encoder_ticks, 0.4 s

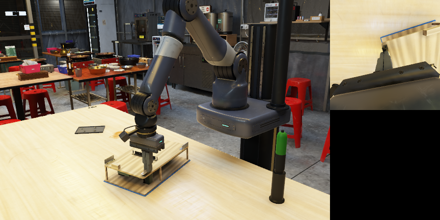R joints -6 57 88 0 36 -13, 511 45 852, -1 -1 -100, 32 -95 0, 0. Torso joints 588. Base. Camera 1016 822 1332, -57 -77 -29, -79 61 -3
1983,2693,3053,2043,2457,1903,0,588,0,0,2048

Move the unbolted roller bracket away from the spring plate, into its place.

1979,2705,3053,2033,2446,1916,3,588,0,0,2048
